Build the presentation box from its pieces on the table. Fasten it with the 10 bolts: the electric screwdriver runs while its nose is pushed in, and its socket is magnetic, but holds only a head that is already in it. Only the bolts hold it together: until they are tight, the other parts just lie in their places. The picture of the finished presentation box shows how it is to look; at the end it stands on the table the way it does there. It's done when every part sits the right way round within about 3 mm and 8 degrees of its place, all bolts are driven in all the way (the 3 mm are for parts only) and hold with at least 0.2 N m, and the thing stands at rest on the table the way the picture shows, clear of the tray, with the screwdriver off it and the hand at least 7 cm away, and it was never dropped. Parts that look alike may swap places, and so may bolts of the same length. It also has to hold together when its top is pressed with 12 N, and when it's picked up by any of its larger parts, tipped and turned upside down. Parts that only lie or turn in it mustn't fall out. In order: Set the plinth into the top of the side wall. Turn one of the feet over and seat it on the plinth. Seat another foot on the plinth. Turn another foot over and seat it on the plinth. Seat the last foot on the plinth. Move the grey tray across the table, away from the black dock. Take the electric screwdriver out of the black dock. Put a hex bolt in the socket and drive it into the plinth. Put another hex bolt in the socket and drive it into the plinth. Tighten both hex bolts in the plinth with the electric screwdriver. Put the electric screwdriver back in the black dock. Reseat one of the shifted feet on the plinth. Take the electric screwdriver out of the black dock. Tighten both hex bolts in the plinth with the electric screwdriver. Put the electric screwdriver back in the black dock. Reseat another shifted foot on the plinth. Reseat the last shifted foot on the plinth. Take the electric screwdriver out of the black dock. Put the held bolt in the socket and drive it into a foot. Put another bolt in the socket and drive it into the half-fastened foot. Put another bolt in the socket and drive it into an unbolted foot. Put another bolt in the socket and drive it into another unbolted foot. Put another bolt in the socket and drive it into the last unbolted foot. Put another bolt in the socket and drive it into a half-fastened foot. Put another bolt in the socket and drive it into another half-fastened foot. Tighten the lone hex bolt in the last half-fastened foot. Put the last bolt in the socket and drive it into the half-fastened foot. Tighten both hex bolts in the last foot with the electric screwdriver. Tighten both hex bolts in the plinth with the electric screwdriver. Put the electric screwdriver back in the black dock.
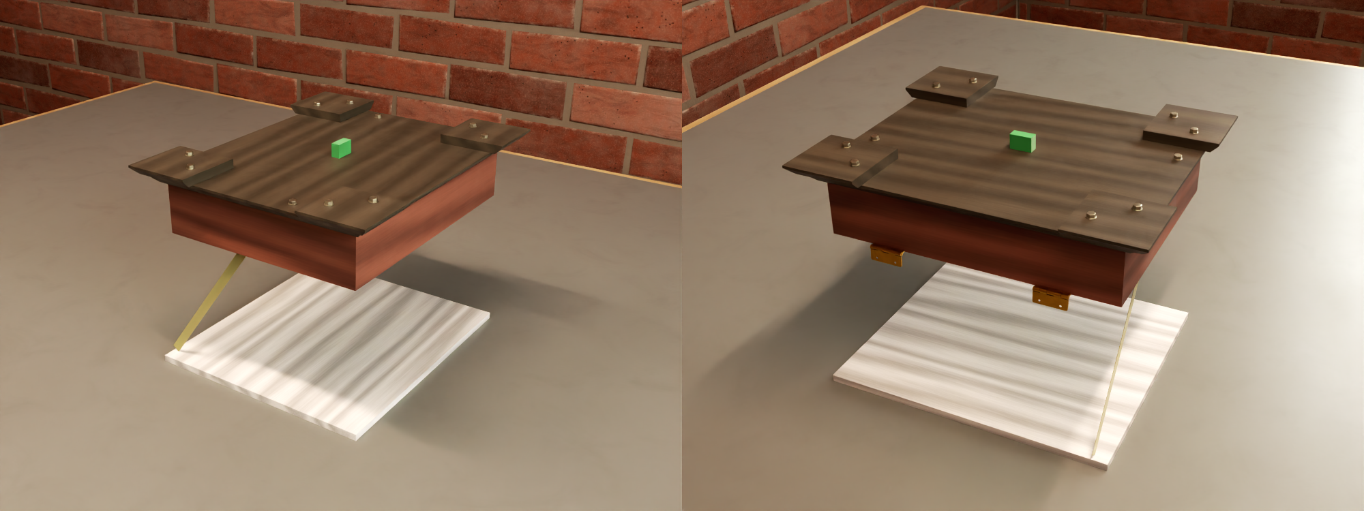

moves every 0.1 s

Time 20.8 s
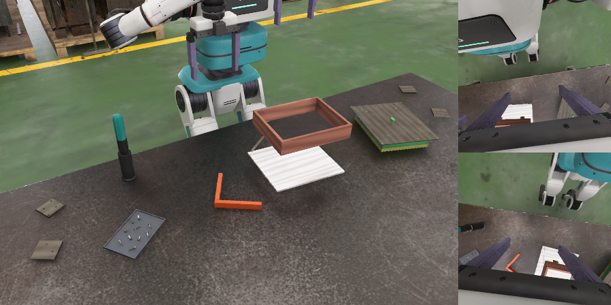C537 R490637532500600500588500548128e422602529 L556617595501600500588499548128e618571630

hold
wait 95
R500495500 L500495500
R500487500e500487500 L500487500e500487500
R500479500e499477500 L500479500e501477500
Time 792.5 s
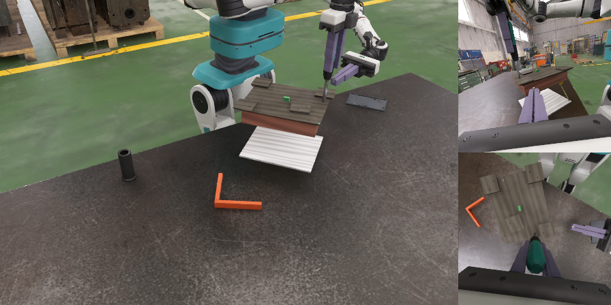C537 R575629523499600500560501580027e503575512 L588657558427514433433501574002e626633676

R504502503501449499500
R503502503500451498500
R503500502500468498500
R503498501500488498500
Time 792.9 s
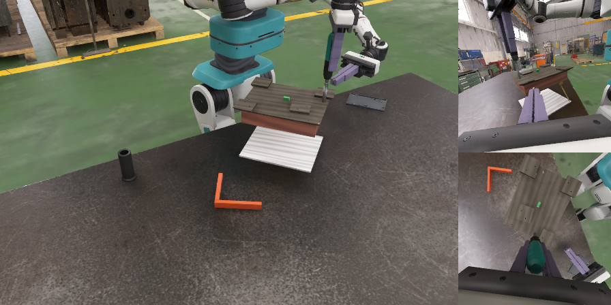C537 R576628524498600500508500600027e504577512 L588657558427514433433501574002e626633676

hold
R502498500
hold
hold
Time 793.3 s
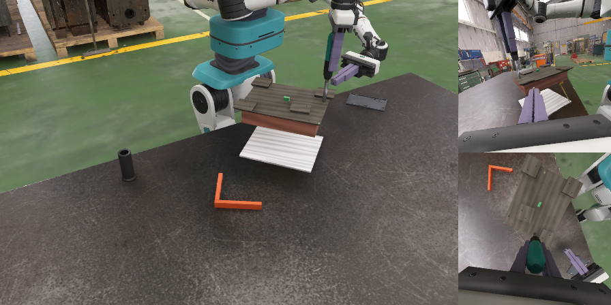C537 R576628524499600500507500600027e504577512 L588657558427514434433501574002e626633676

hold
hold
hold
hold
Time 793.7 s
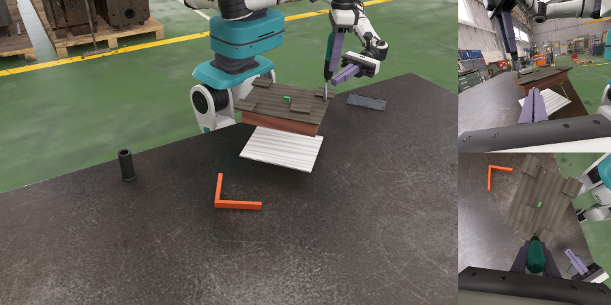C537 R576628524499600500507500600027e504577512 L588657558427514434433501574002e626633676

hold
hold
R501499500500500499500
hold
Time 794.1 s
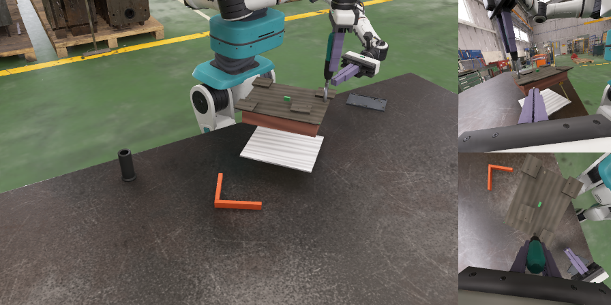C537 R576628524499600500507500600027e504577512 L588657558427514434433501574002e626633676

hold
hold
hold
hold
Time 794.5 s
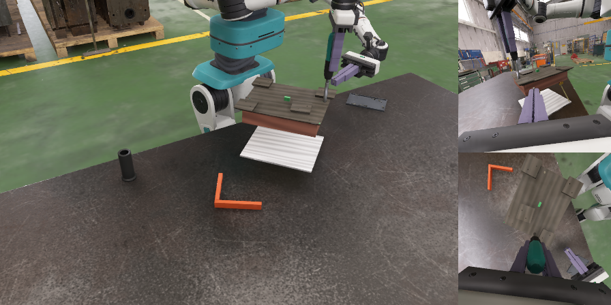C537 R576628524499600500507500600027e504577512 L588657558427514433433501574002e626633676

hold
hold
hold
R501499500
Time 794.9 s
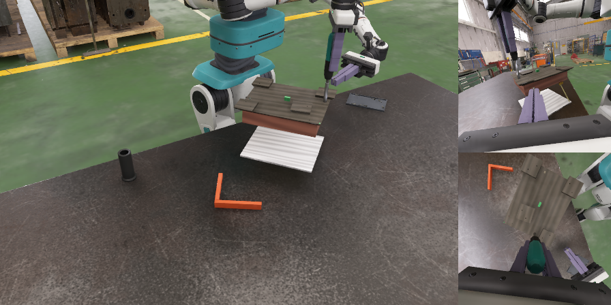C537 R576628524499600500507500600027e504577512 L588657558427514434433501574002e626633676

hold
hold
hold
hold
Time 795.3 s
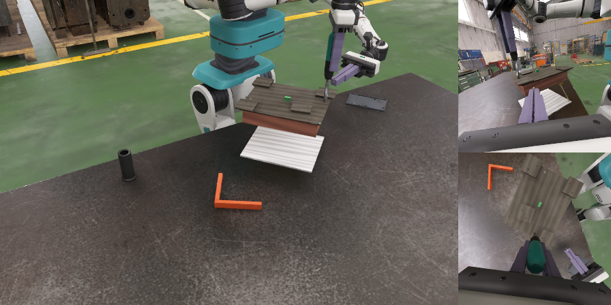C537 R576628524499600500507500600027e504577512 L588657558427514434433501574002e626633676

hold
hold
hold
hold
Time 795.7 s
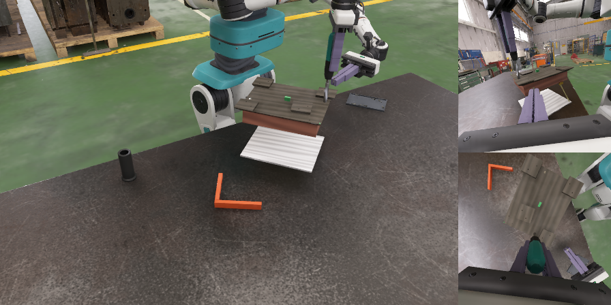C537 R576628524499600500507500600027e504577512 L588657558427514434433501574002e626633676

hold
hold
hold
hold
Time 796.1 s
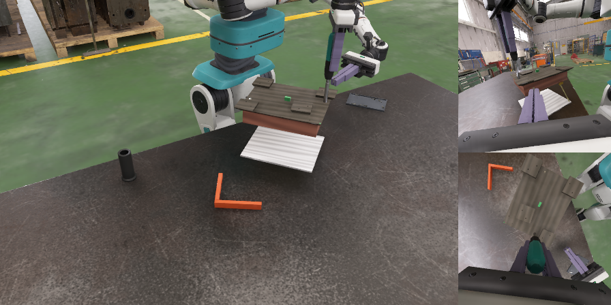C537 R576628524500600500507500600027e504577512 L588657558427514434433501574002e626633676

hold
hold
hold
hold
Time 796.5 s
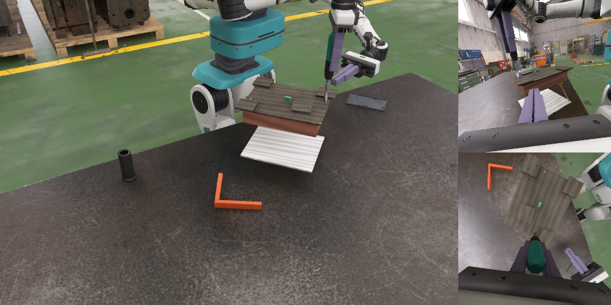C537 R576628524500600500507500600027e504577512 L588657558427514434433501574002e626633676

hold
hold
hold
hold
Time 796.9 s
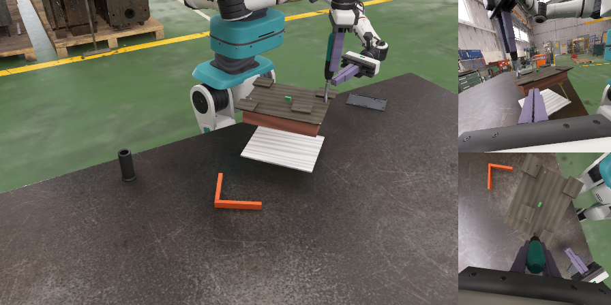C537 R576628524500600500507500600027e504577512 L588657558427514434433501574002e626633676

hold
hold
hold
hold
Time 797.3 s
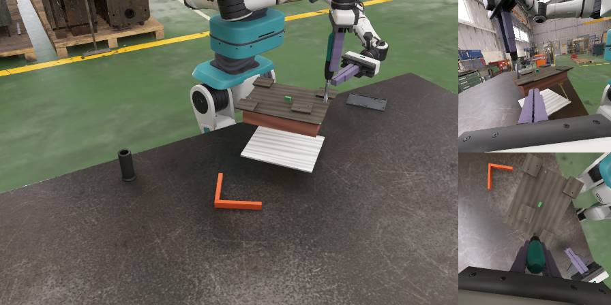C537 R576628524500600500507500600027e504577512 L588657558427514434433501574002e626633676

hold
hold
hold
hold
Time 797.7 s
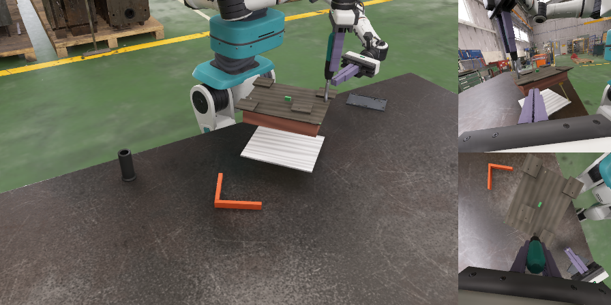C537 R576628524500600500507500600027e504577512 L588657558427514434433501574002e626633676

hold
hold
hold
hold
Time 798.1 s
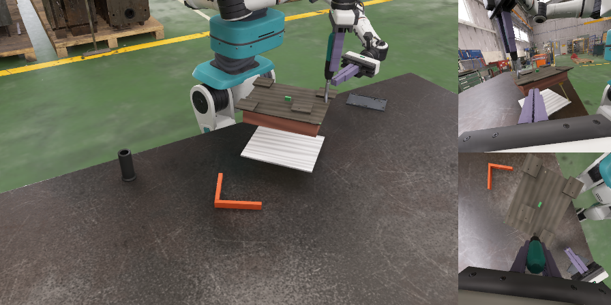C537 R576628524500600500507500600027e504577512 L588657558427514434433501574002e626633676

hold
hold
hold
hold
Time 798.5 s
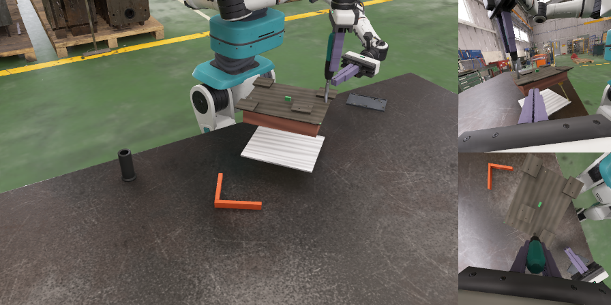C537 R576628524500600500507500600027e504577512 L588657558427514434433501574002e626633676

R500499500500500501500
hold
hold
hold
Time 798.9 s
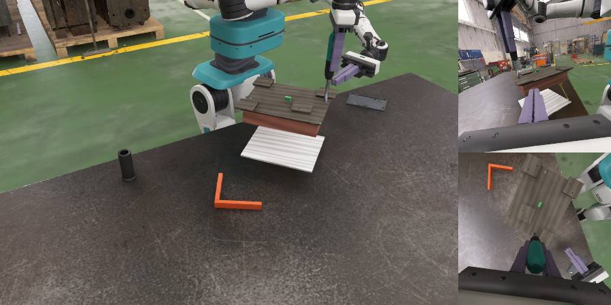C537 R577628524500600500507500600027e504577512 L588657558427514434433501574002e626633676

hold
hold
hold
hold
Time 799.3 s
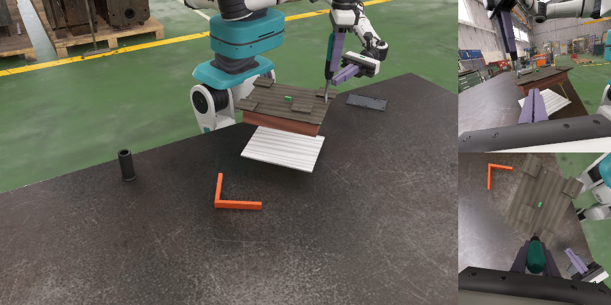C537 R577628524500600500507500600027e504577512 L588657558427514434433501574002e626633676

hold
hold
hold
hold
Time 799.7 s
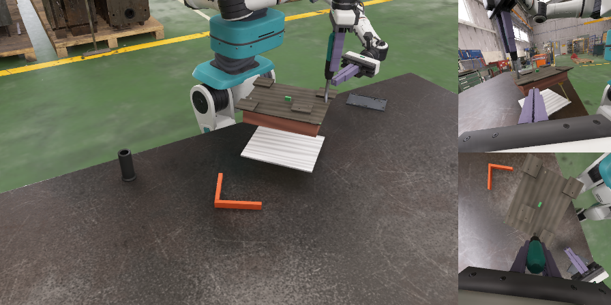C537 R577628524500600500507500600027e504577512 L588657558427514434433501574002e626633676

hold
hold
hold
hold
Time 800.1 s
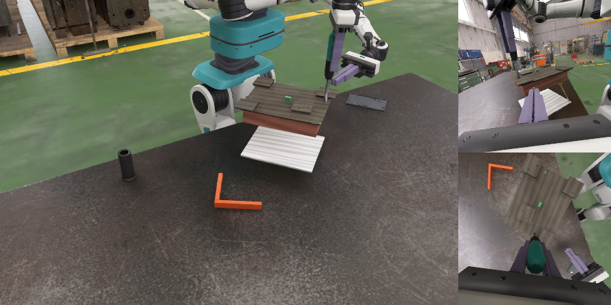C537 R577628524500600500507500600027e504577512 L588657558427514434433501574002e626633676

hold
hold
hold
hold
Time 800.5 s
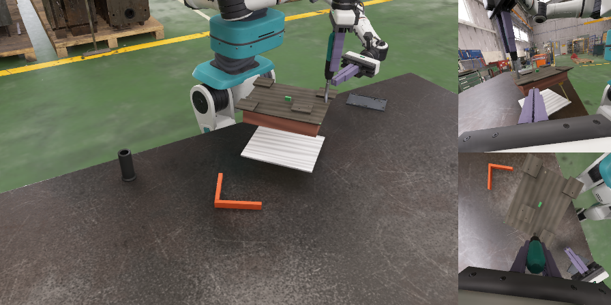C537 R577628524500600500507500600027e504577512 L588657558427514434433501574002e626633676

hold
hold
hold
hold
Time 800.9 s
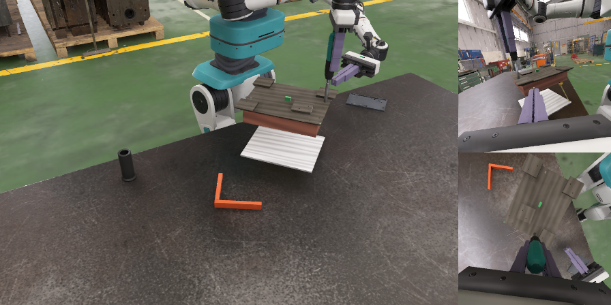C537 R577628524500600500507500600027e504577512 L588657558427514434433501574002e626633676

hold
hold
hold
hold
